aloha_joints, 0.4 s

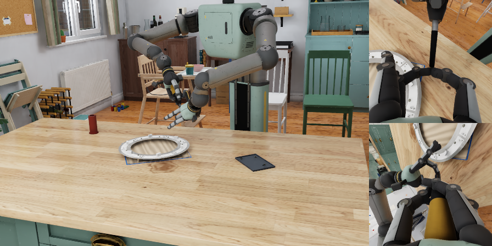R joints 69 41 -91 120 -30 -18 -94, 477 65 188, 26 74 -62, -36 -53 -77, 21, tips 0 -2 143, 23 -7 141, 0 37 147, -23 -10 140. L joints 61 42 -78 76 -68 34 100, 497 123 97, -28 -75 -60, -94 35 0, 0, tips 0 9 129, 23 -84 143, 0 -4 130, -23 -78 145. Torso joints 758. Base. Camera 1704 1489 622, -63 -72 -28, -74 67 -4
[1.072, 0.740, -1.370, 1.322, -1.182, 0.598, 1.749, 0.00, 0.000, 0.009, 0.129, 0.023, -0.084, 0.143, 0.000, -0.004, 0.130, -0.023, -0.078, 0.145, 1.200, 0.721, -1.580, 2.087, -0.523, -0.322, -1.638, 0.17, 0.000, -0.002, 0.143, 0.023, -0.007, 0.141, 0.000, 0.037, 0.147, -0.023, -0.010, 0.140, 0.758, 0.000, 0.000, 0.000]

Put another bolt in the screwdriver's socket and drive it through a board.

[1.106, 0.765, -1.360, 1.462, -1.193, 0.406, 1.863, 0.00, 0.000, 0.006, 0.126, 0.023, -0.088, 0.139, 0.000, 0.002, 0.126, -0.023, -0.077, 0.146, 1.153, 0.718, -1.528, 2.098, -0.553, -0.389, -1.294, 0.05, 0.000, 0.014, 0.133, 0.023, -0.008, 0.141, 0.000, 0.008, 0.140, -0.023, -0.010, 0.140, 0.758, 0.000, 0.000, 0.000]
